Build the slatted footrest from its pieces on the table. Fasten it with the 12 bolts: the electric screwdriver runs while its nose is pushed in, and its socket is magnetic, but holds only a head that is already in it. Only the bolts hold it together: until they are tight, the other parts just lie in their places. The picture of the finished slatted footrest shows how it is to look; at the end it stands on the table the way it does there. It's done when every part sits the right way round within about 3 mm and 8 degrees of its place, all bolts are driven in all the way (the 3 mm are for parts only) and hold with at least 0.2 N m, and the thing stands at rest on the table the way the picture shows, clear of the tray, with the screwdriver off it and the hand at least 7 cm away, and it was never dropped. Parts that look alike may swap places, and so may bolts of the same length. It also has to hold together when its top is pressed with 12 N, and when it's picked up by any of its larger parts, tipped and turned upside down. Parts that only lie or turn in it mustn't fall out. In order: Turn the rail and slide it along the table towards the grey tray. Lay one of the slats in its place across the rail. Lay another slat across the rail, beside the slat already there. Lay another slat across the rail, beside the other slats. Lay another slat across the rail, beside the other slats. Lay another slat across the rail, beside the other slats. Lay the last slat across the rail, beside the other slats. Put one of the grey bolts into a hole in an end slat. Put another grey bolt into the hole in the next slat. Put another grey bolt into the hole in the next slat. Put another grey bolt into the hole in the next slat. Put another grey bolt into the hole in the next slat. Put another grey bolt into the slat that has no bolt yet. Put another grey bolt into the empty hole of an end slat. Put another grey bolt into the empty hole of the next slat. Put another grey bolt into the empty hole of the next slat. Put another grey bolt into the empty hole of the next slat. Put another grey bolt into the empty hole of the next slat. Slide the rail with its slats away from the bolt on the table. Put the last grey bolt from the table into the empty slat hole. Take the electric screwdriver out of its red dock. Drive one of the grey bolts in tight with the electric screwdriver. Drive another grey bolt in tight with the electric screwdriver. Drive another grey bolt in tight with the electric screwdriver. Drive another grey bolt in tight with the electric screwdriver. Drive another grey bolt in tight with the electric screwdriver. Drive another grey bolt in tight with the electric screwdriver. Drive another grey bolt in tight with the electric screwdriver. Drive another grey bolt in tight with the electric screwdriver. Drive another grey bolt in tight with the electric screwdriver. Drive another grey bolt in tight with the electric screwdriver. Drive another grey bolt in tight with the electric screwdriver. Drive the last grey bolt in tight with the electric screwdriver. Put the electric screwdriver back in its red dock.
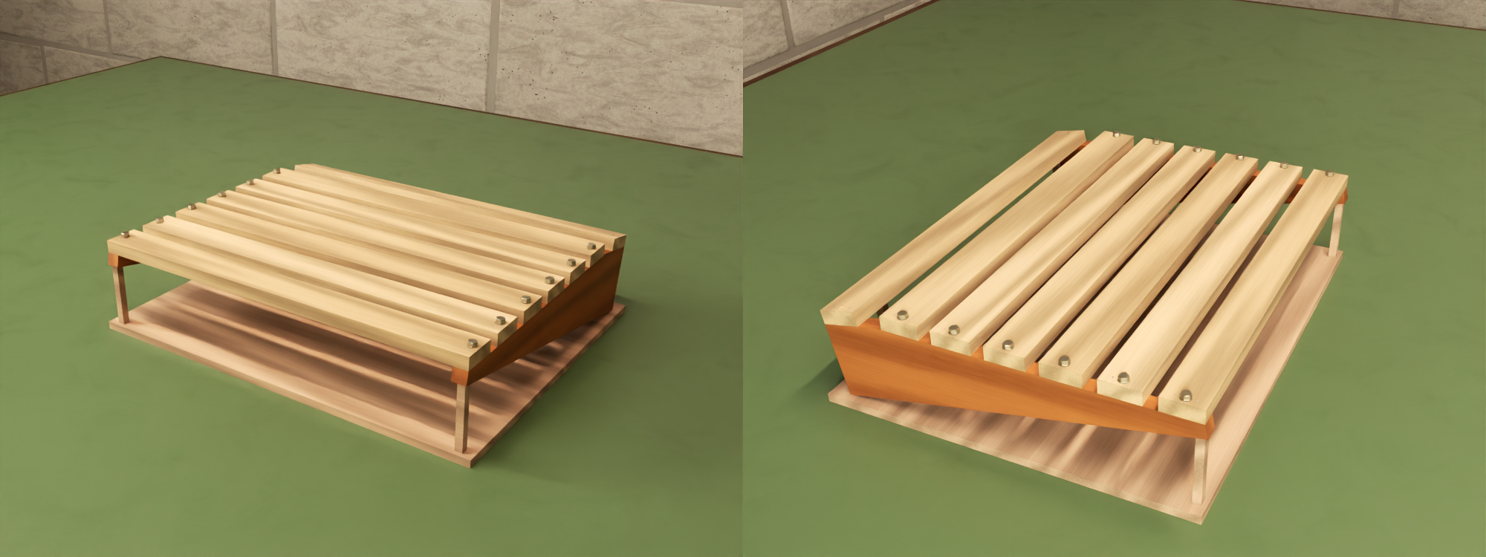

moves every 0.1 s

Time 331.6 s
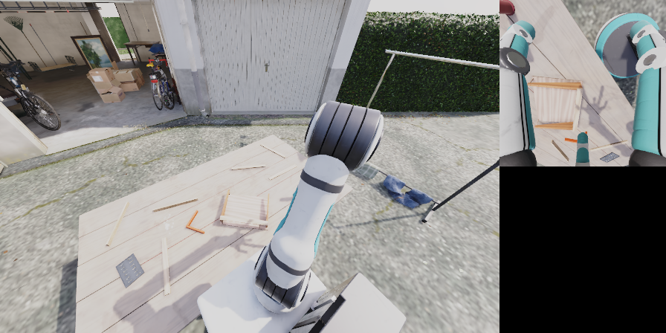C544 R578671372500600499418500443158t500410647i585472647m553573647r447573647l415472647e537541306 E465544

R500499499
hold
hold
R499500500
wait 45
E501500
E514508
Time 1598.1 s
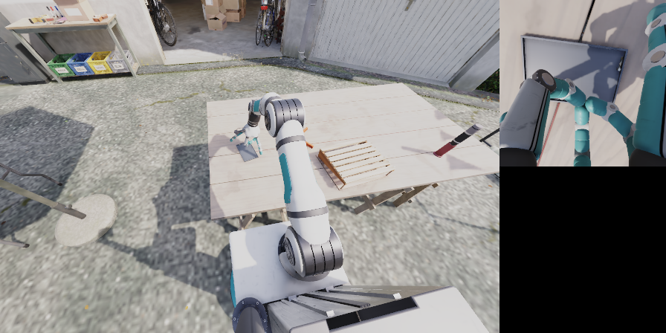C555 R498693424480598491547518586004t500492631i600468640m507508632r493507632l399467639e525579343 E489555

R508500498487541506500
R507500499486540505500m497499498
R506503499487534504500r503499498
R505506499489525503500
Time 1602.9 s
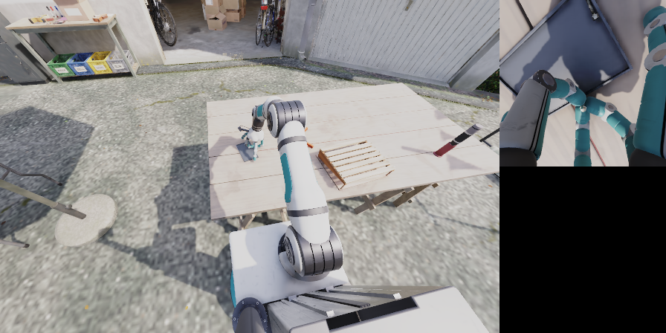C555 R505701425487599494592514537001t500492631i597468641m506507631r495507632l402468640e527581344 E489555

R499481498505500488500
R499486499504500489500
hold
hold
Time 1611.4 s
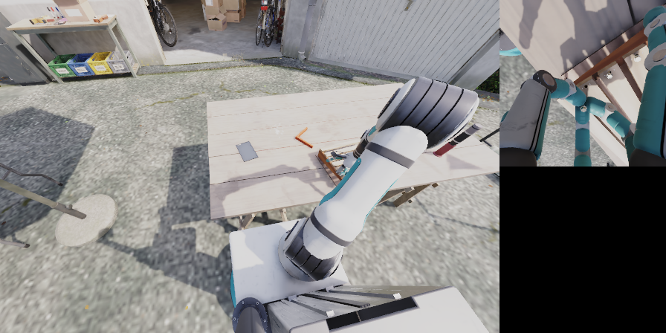C555 R620682361499600499596501527001t500492631i597468641m506507631r495507632l402468640e573547306 E489555

R496511504
R499506501
R500502499
hold
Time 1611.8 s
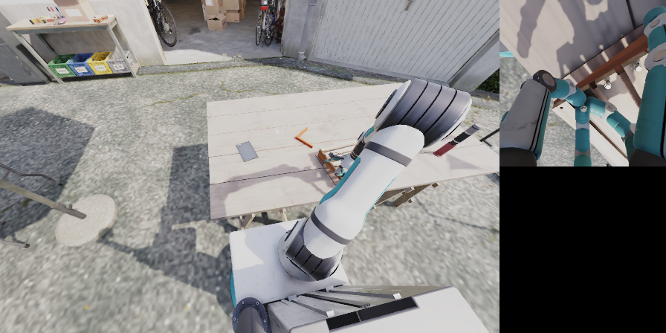C555 R619685362499600499596501527001t500492631i597468641m506507631r495507632l402468640e574549308 E489555

hold
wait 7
R500500499
R500501499
R499502499
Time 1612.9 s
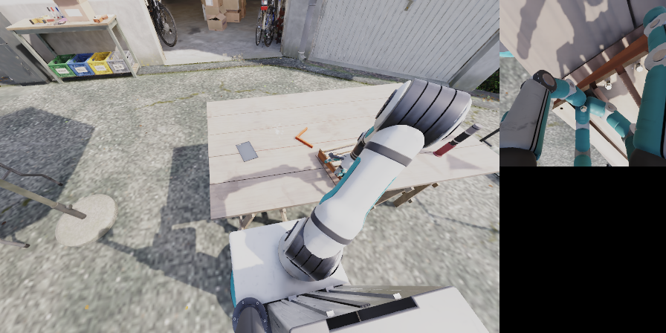C555 R619685362499600499596501527001t500492631i597468641m506507631r495507632l402468640e574549308 E489555

R499503499
R499503499
hold
hold
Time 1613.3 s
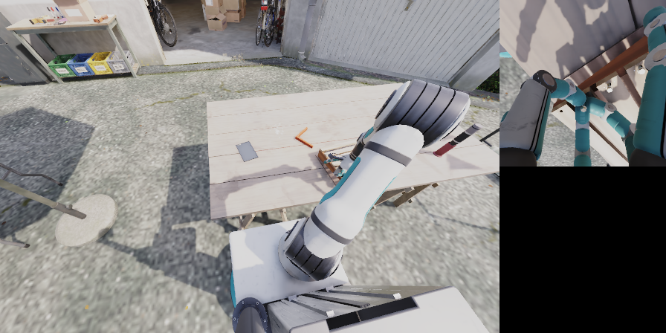C555 R619686362500600499596501527001t500492631i597468641m506507631r495507632l402468640e574550308 E489555

hold
hold
hold
hold
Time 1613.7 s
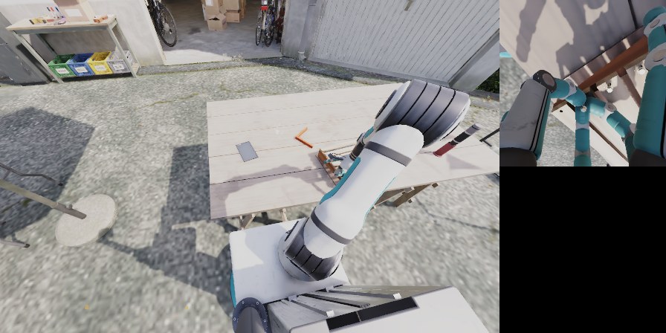C555 R619686362500600499596501527001t500492631i597468641m506507631r495507632l402468640e574550308 E489555

hold
hold
hold
Rr501499500
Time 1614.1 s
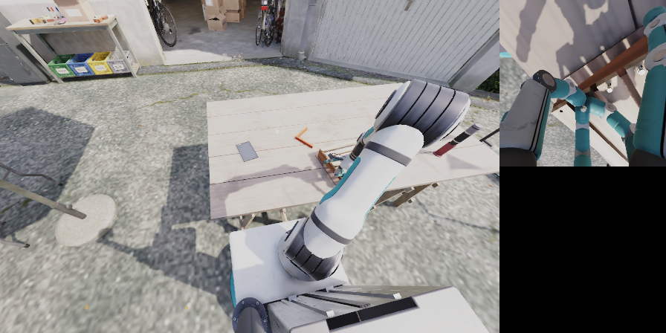C555 R619686362500600499596501527001t500492631i597468641m506507631r495507632l402468640e574550308 E489555

Rt500499500m500499500r500499500
Rm500501500r500501500
Rt500499500m501501500r499501500
Rt500499500m501502500r499502500
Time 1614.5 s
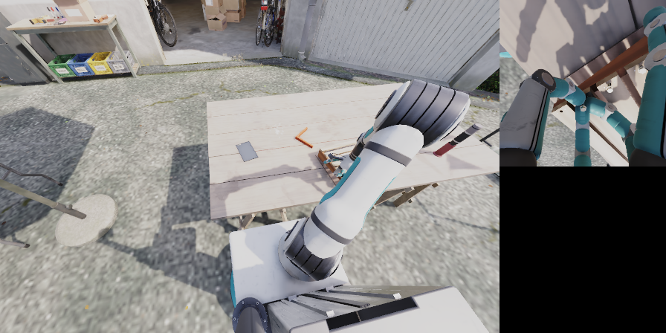C555 R619686362499600499596501527002t500491631i597468641m506507631r495507631l402468640e574550308 E489555

Rt500498500r498502500
Rt500495500i501500499m503505500r496505500l499500499
Rt500494501i508498495m503505501r496506501l492498495
Ri512496492r496506502l490497493
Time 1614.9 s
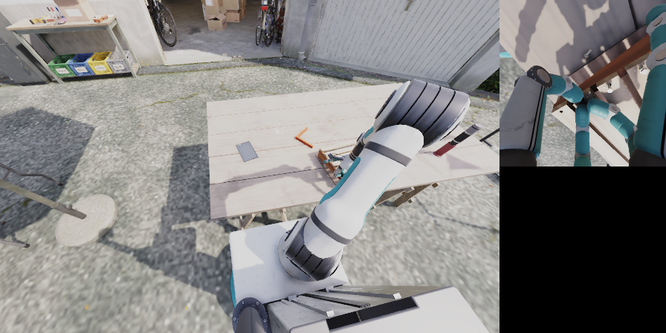C555 R619686362499600499596501527013t500486632i601467638m508511631r491511631l398467638e574550308 E489555

Ri511496492l490497493
Ri508498494m501502502r498503502l492497493
Rt500499500i505499496m501502502l494498495
R500498500
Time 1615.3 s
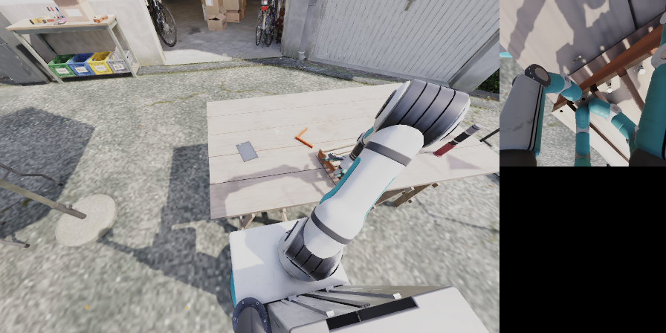C555 R619686362500600499596501527016t500484632i611464630m509513632r490513632l388464630e574550308 E489555

R499496499i502499498m502502502r499502502
R499491499m501501501
R499484499r501499500
R500476493m499499499r501499499
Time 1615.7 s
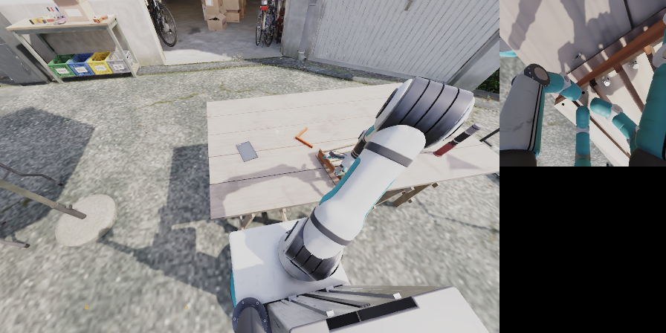C555 R619681362500600499596501527019t500483632i613463629m510514633r490515633l387463629e573548307 E489555

R500470482t500502499i498501502m498497498r502497498l502501502
R500474481i494502505r502497498l505502505
R499486489t500502498l506502505
Rt500502499i494502505l506502505
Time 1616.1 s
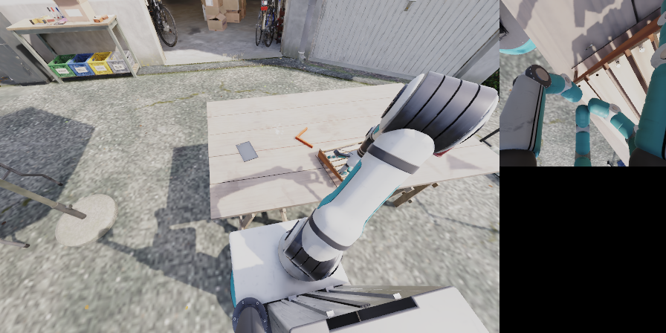C555 R619673356500600500596500527013t500485631i608465633m508511632r491512632l393465634e569542300 E489555

Ri494502505m499499499
Ri494502504l505502504
R500499499t500499502i507498494m501501501r500501501l493498494
Rl492497493
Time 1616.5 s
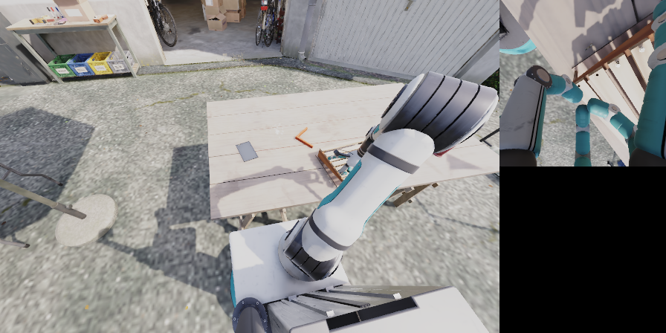C555 R619673356499600499596501527012t500486632i607465634m508511631r492512632l393466634e569543300 E489555

hold
hold
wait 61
Rt500501500r500499500
R496499501500498500500
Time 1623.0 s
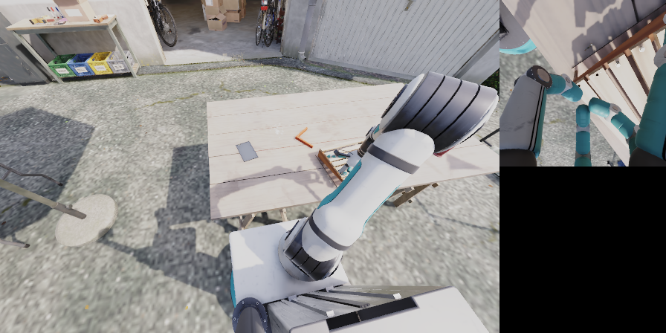C555 R619673356499600499596501527014t500486633i612464630m509512632r492512632l387463629e569543300 E489555

R491498504500494500500t500503498i498500502m499498499r501498499l502501502
R482497509501488500500t500505497i495502504m497496498r502496498l505502505
R474495514501483500500t500505497i494502505m497496497r503496497l506502505
R466495519500477500500t500498502i500500501m500500501r500500501l502501502
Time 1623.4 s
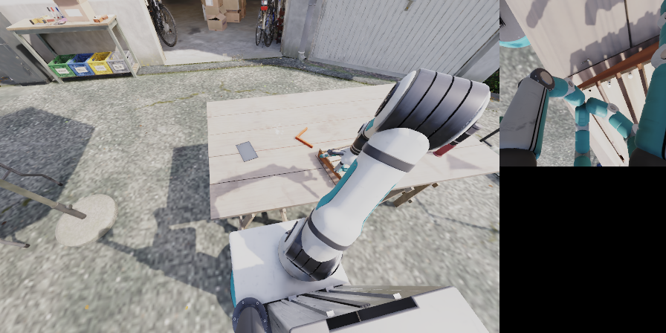C555 R610672361500600500589500546005t500491630i607465633m507509631r493509631l392465634e566542300 E489555

R460495523500472500500i505498496l496499496
R456497525500470500500
R455498525500470500500t500499501m500501501
R455500525500469500500l498499498
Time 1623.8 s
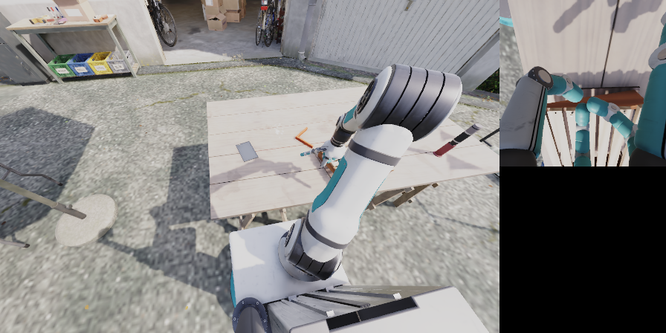C555 R592671372500600499560500580010t500487633i613463629m508510632r492510633l388464630e559541304 E489555

R456500525501469501500
R456501525501469501500
R456500526500470501500
R455500526500470501500
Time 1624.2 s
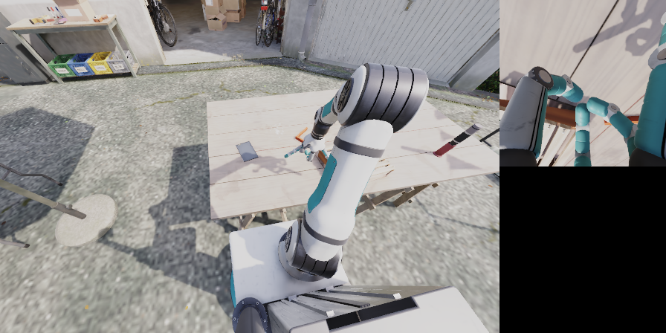C555 R573672384500600499519501598010t500487633i613463629m508511633r492510633l387463629e552542309 E489555

R456499525500469501500
R456499525501469500500
R455500525501470500500
R455500525501470501500
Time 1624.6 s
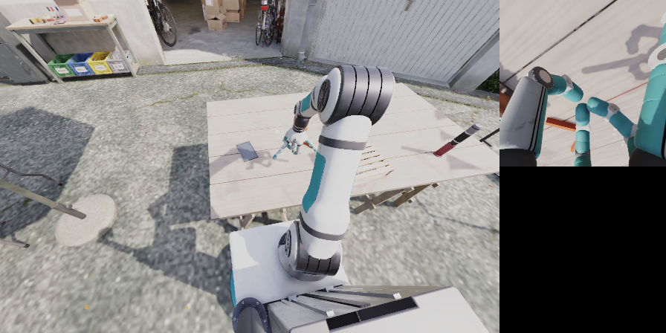C555 R555672395500600499474501596010t500487633i613463629m508511633r492510633l387463629e546545315 E489555

R456500525500469501500
R456500525500469501500
R456500525500469500500
R456499525501470500500
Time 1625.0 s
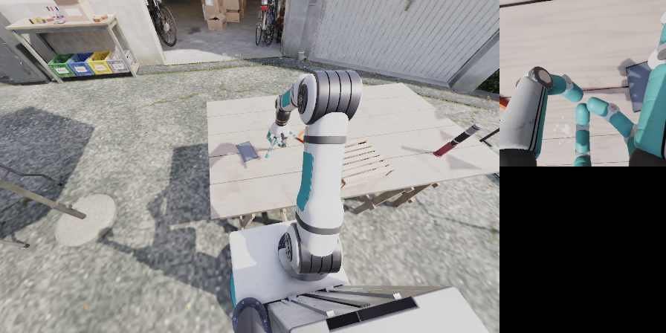C555 R536672406501600499433501574010t500487633i613463629m508511633r492510633l387463629e538550322 E489555

R456499525501470501500
R457499525500469501500
R456500526500469501500
R456502526501470501500
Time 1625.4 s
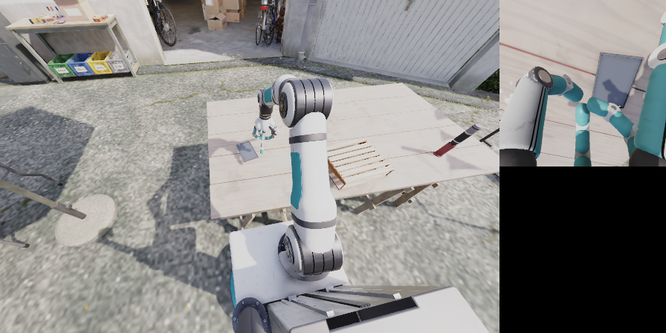C555 R517672418500600499407501537010t500487633i613463629m508511633r492510633l387463629e531558329 E489555

R456505525501471500500
R458511523501472500500
R460517521500473501500
R463523519500474501500
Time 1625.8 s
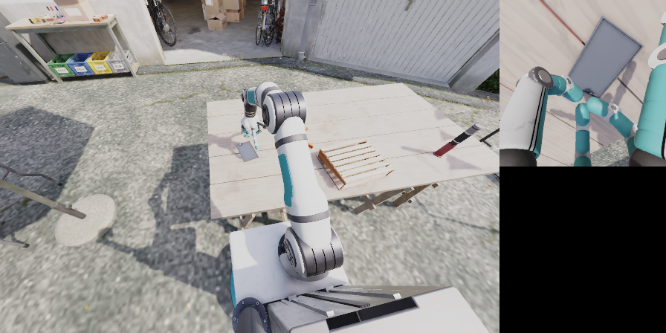C555 R501677427501600499400501502010t500487633i613463629m508511633r492510633l387463629e522570337 E489555

R465528518501476501500
R470528516501479501500
R476525514501483500500
R483519511501487500500
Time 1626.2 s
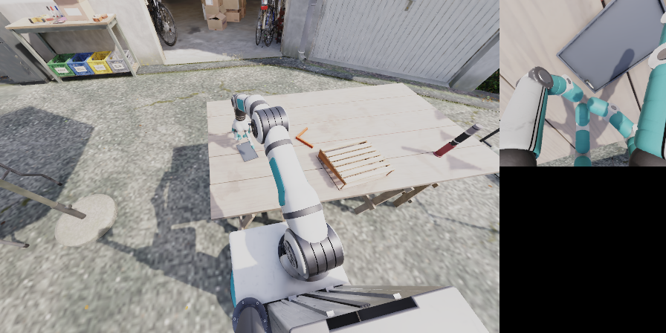C555 R487690435501600499405501468010t500487633i613463629m508511633r492510633l387463629e515586344 E489555

R489514508501491501500
R495507504
R499502501
R500498500500500500500
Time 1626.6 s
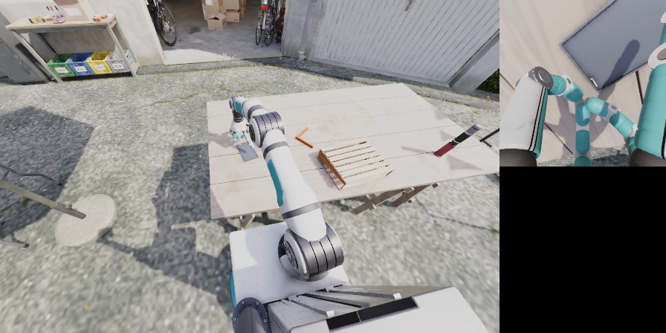C555 R485693436500600499407500463010t500487633i613463629m508511633r492510633l387463629e513593346 E489555

hold
hold
hold
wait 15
R501500499
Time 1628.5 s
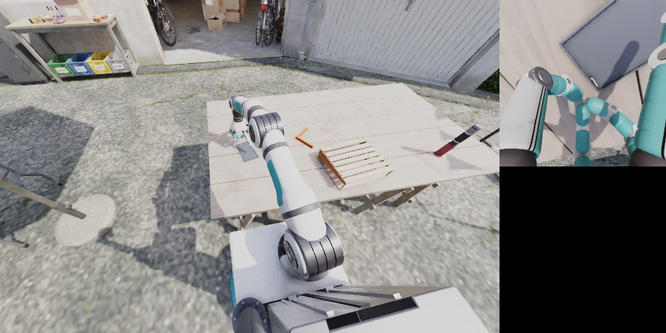C555 R485693437501600499407500463010t500487633i613463629m508511633r492510633l387463629e513593346 E489555

R501505496500502500500
R502512493499505500500
R502517491499507500500
R502518491499507499500
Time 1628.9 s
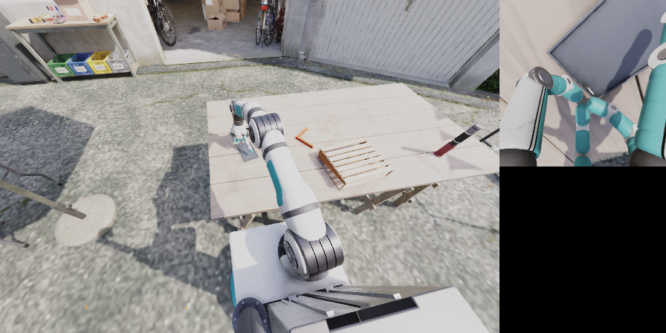C555 R485698434501600498405500470010t500487633i613463629m508511633r492510633l387463629e513594346 E489555

R501514494
R501508498500501500500
R502503499
hold
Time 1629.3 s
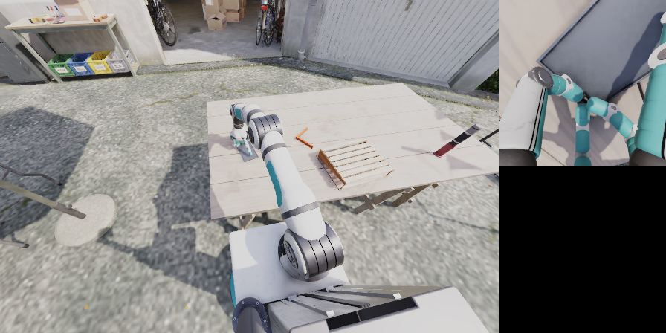C555 R485702433501600497404500472010t500487633i613463629m508511633r492510633l387463629e513596346 E489555

hold
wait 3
R500501499
R500503499
R502503499500507500500
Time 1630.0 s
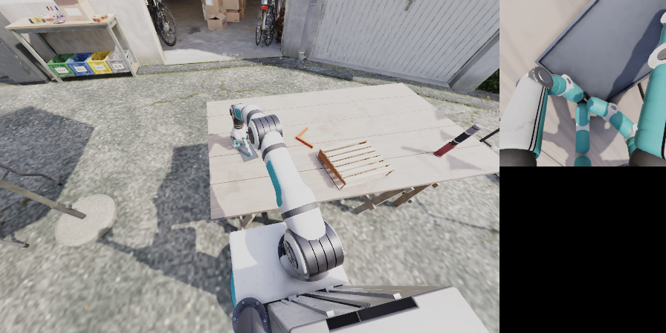C555 R485703433501600497404500472010t500487633i613463629m508511633r492510633l387463629e513596347 E489555

R505501499500517500500
R507501498500522500500
R508501497500524500500
R507500496500524500500
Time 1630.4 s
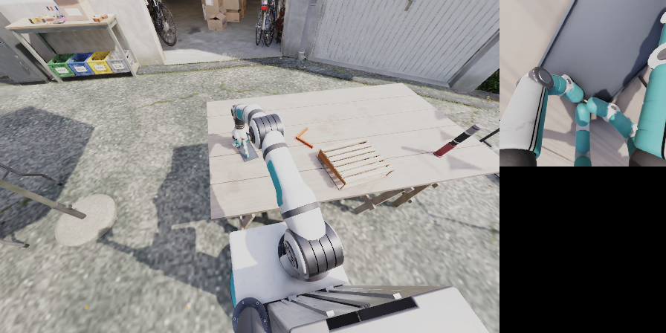C555 R487703433501600497400501500010t500487633i613463629m508510632r493510632l387463629e514595347 E489555

R506500495500524500500
R506500495501524500500
R506501495502524500500
R506501494502524500500
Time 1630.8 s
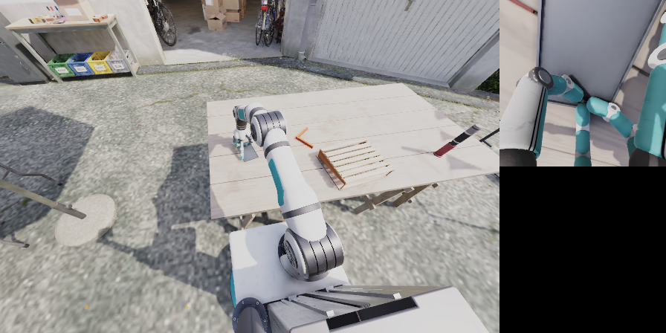C555 R488703431500600498405500530010t500487633i613463629m508510632r493510632l387463629e515591346 E489555

R505500494501523500500r499501502
R505501494500523500500
R504501494500524500500
R504501493499524500500
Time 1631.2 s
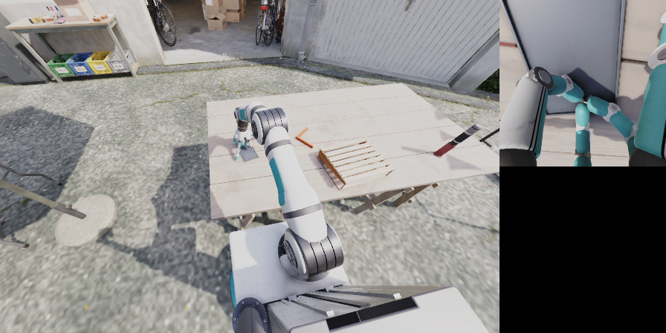C555 R490703429500600500423500564010t500487633i613463629m508510633r493510632l387463629e515588345 E489555

R503501493499524500500r498502503
R503501493500524500500m499501500
R502500493500523499500m498501500
R503500493500516500500
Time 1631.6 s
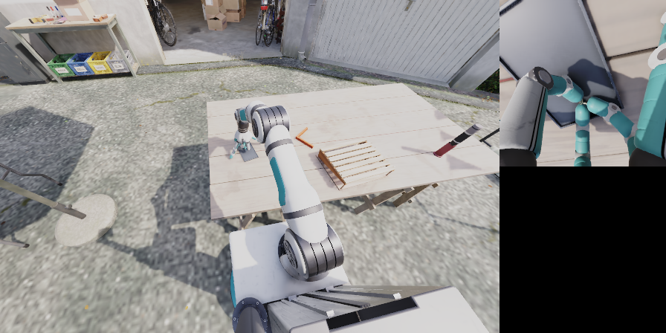C555 R491703427500600500446500584011t500487633i613463629m508511633r492511634l387463629e515586344 E489555

R503499494500507500500m500500499r500500499
R503499496t500497500m502502500r499502499
Rr498503499
Rr499502500
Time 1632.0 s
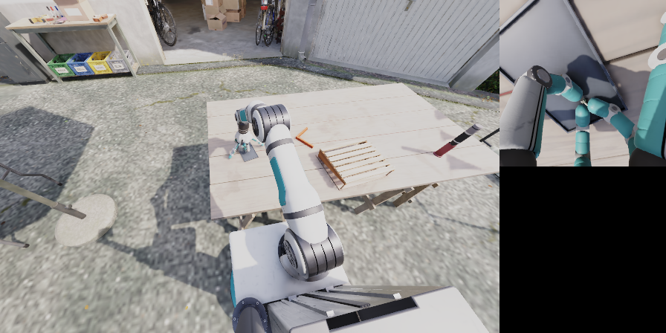C555 R491703425500600500456500590015t500485633i613463629m509512633r491513633l387463629e516584343 E489555

hold
R501496499r500499500
R501492499t500501500m500499500r501499500
R502489501500498500500
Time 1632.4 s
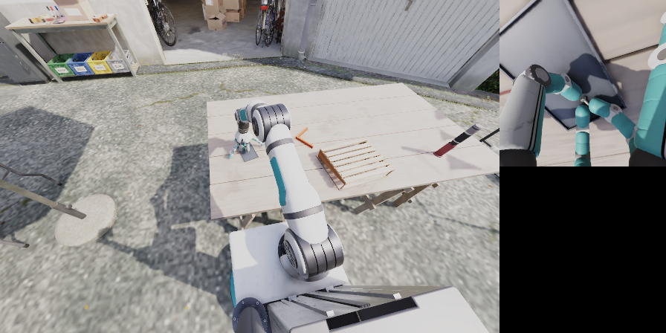C555 R491702425500600500455500590016t500484633i613463629m509513633r490513633l387463629e516583343 E489555

R504489503500494500500r501499500
R507486506500488500500
R509480508500484500500
R509480509500484500500
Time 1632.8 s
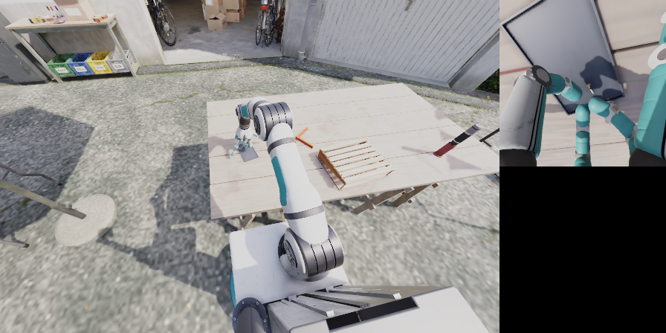C555 R494696428501600500442500582014t500485633i613463629m509512633r491512633l387463629e517582343 E489555

R507485506500488500500
R504491504500493500500
hold
hold
